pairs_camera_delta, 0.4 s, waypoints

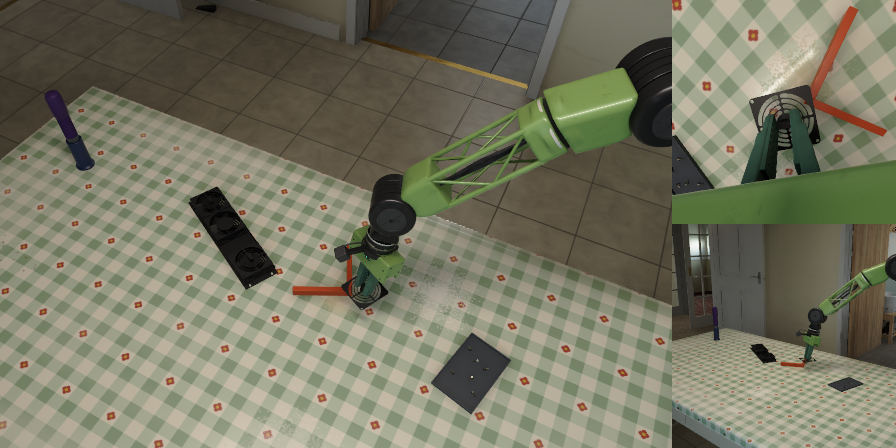R 57 141 1202, -21 73 65, -59 -63 51, 16. Base. Camera 1084, 0 -63 -78

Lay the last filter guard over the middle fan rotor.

position x=+0 y=+1 z=+0 grip=-16 | base forward=+94 left=-80 turn_left=-0.7
